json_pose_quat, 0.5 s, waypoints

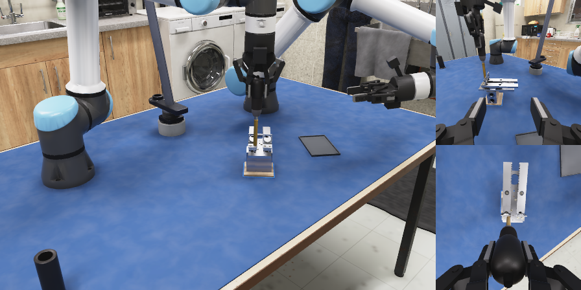R 439 -19 272, -4 3 -100, 71 71 -1, 35. L 567 268 220, -70 -70 -14, -71 70 0, 60. Camera 1119 -760 592, -68 59 -44, 66 75 -1
{"right": {"position": [0.439, -0.019, 0.272], "rotation": [0.024, -0.383, -0.924, -0.005], "gripper": 0.035}, "left": {"position": [0.567, 0.268, 0.220], "rotation": [0.605, 0.291, -0.697, 0.252], "gripper": 0.060}}

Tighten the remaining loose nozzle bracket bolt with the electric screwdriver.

{"right": {"position": [0.439, -0.019, 0.268], "rotation": [0.023, -0.383, -0.924, -0.009], "gripper": 0.000}, "left": {"position": [0.568, 0.267, 0.221], "rotation": [0.604, 0.292, -0.698, 0.251]}}
